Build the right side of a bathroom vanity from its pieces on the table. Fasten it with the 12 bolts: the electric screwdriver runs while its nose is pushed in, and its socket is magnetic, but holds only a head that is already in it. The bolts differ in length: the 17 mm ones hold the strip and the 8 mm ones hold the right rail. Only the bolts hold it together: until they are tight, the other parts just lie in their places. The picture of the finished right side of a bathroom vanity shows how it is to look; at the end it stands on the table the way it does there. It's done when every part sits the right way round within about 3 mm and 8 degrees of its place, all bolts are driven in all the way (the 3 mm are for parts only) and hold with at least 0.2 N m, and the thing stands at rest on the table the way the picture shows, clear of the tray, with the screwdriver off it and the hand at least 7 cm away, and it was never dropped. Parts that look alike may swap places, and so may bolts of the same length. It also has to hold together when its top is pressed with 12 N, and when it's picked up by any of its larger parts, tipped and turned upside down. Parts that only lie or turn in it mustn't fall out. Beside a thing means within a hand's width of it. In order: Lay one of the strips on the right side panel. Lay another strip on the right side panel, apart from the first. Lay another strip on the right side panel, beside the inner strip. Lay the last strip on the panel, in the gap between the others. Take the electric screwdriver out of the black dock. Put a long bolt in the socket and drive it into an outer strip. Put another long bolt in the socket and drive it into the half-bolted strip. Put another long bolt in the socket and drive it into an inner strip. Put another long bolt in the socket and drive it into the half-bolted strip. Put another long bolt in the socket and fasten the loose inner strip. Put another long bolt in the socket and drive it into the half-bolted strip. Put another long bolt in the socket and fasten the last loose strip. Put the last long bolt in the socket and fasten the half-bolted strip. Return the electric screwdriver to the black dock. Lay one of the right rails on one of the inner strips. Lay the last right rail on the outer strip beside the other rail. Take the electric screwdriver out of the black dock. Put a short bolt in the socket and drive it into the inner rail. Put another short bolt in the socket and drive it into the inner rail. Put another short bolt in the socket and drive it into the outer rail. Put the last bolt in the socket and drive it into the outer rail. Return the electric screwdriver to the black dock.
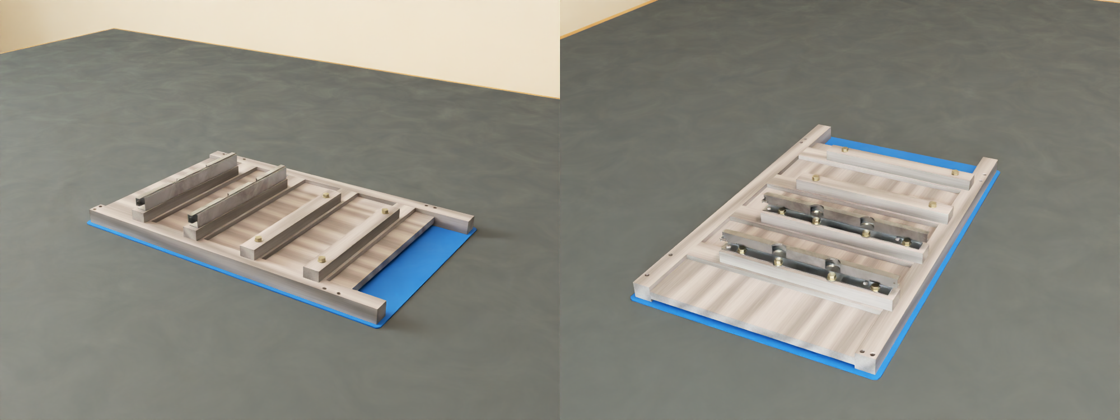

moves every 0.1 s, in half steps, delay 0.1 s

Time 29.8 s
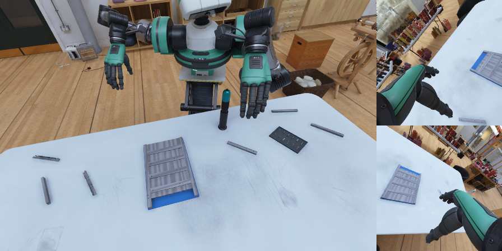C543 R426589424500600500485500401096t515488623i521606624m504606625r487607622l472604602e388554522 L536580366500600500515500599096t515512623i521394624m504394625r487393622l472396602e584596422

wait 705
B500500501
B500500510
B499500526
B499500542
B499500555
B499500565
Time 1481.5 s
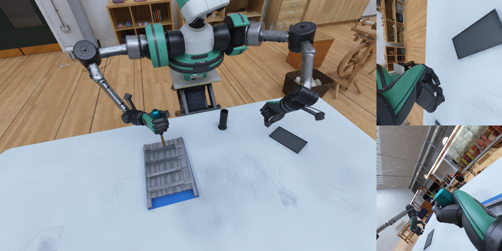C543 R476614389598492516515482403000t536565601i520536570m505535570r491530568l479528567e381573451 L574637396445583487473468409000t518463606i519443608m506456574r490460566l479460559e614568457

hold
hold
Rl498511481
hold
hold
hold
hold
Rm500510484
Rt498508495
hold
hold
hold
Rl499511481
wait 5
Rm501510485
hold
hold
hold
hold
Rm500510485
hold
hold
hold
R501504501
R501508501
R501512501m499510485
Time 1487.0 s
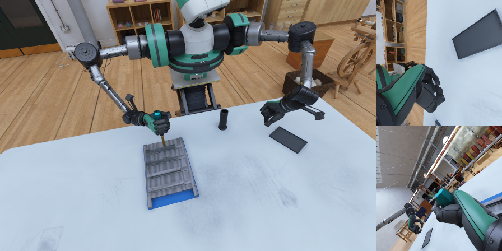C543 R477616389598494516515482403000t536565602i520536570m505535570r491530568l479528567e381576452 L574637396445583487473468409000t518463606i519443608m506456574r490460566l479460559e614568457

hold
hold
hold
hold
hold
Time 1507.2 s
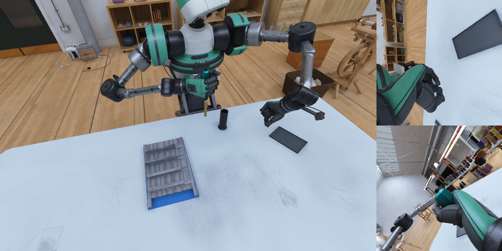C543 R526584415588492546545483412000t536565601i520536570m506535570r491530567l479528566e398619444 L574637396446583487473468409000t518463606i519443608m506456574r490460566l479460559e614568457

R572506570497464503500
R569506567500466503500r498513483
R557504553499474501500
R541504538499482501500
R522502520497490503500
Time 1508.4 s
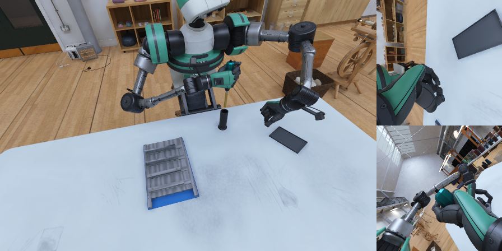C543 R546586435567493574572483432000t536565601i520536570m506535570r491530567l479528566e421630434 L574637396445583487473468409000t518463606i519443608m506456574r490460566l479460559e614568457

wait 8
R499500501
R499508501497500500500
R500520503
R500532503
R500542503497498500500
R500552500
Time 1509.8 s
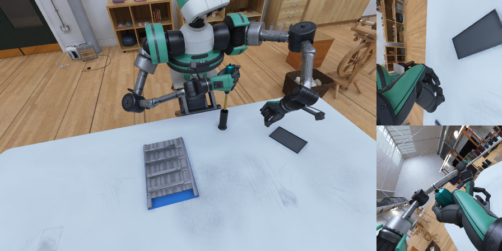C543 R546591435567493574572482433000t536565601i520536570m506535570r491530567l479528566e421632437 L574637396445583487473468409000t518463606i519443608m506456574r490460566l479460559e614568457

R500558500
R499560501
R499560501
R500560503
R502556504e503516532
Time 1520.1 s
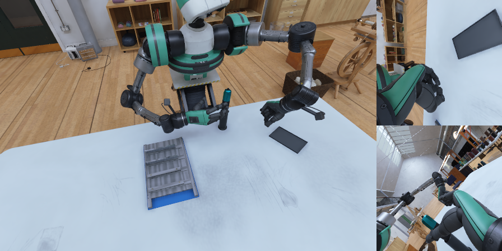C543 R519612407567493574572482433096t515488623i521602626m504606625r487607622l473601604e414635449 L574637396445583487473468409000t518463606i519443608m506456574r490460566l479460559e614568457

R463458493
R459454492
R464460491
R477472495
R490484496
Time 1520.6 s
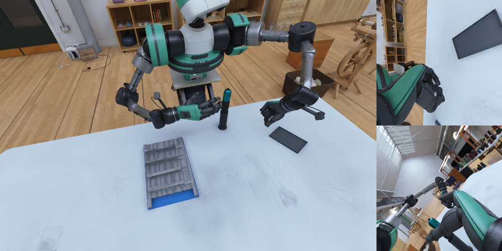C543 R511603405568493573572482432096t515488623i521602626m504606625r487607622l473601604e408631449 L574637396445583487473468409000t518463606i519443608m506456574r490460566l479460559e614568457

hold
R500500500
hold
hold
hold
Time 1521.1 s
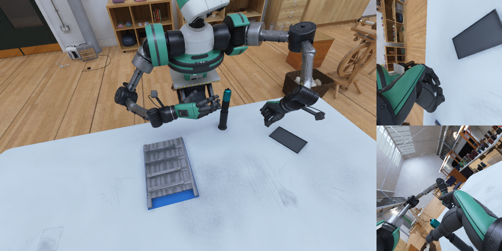C543 R509601404567493574572482433096t515488623i521602626m504606625r487607622l473601604e408631448 L574637396445583487473468409000t518463606i519443608m506456574r490460566l479460559e614568457

hold
hold
hold
hold
hold
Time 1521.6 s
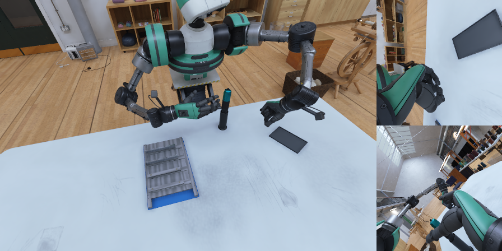C543 R509601404567493574572482433096t515488623i521602626m504606625r487607622l473601604e408631448 L574637396445583487473468409000t518463606i519443608m506456574r490460566l479460559e614568457

hold
hold
hold
hold
hold
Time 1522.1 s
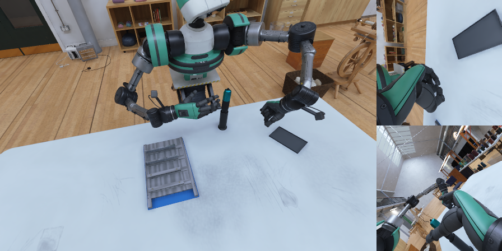C543 R509601404567493574572482433096t515488623i521602626m504606625r487607622l473601604e408631448 L574637396445583487473468409000t518463606i519443608m506456574r490460566l479460559e614568457

done
